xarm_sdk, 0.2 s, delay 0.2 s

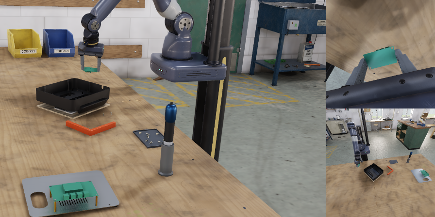R 482 -32 102, -7 -20 -98, 91 -42 2, 63. Base. Camera 1053 1990 664, -40 -85 -33, -91 40 8
arm.set_servo_cartesian([481.9, -32.0, 101.9, 178.8, 12.2, 65.0])
arm.set_gripper_position(488)
base.move(0.0, 0.0, 0.0)

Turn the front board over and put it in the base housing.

arm.set_servo_cartesian([523.1, 38.3, 113.8, 177.7, 5.9, 48.2])
arm.set_gripper_position(415)
base.move(0.1, -0.2, 0.0)
